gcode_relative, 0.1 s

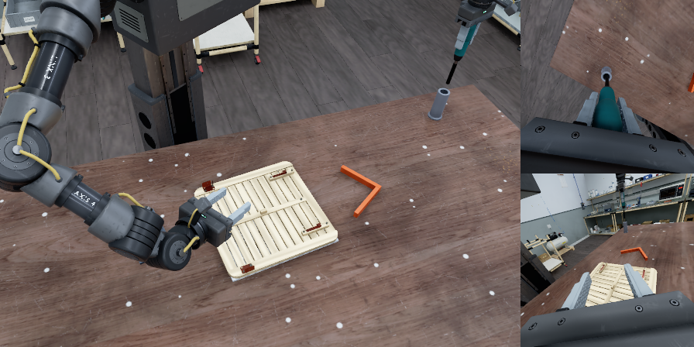R 431 -251 217, -9 97 -23, 100 9 0, 59. L 562 600 287, 0 -1 -100, -21 -98 1, 34. Base. Camera 893 -689 1007, -44 51 -74, 75 67 1

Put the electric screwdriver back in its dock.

T2 G91 G1 X0.0 Y0.4 Z-5.0 A0.0 B0.0 C0.0 S0.4
